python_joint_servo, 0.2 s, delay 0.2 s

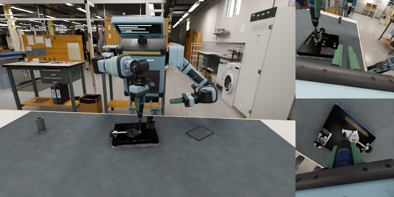R joints 113 -1 -84 60 85 -94 1, 571 33 950, 0 0 -100, 86 -51 0, 31. L joints 29 51 -10 110 -52 65 -77, 410 210 928, 8 -99 -15, -100 -8 0, 13. Torso joints 415. Base. Camera 1337 122 1271, -94 -6 -33, -7 100 1
right.servo_j([1.981, -0.010, -1.459, 1.050, 1.481, -1.647, 0.012])
right.gripper.move(0.031)
left.servo_j([0.498, 0.899, -0.180, 1.926, -0.900, 1.132, -1.345])
left.gripper.move(0.013)
torso.move(0.415)
base.move(0.000, 0.000, 0.000)

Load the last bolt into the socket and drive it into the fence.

right.servo_j([1.974, -0.011, -1.461, 1.048, 1.477, -1.643, 0.011])
right.gripper.move(0.000)
left.servo_j([0.496, 0.899, -0.179, 1.927, -0.899, 1.130, -1.345])
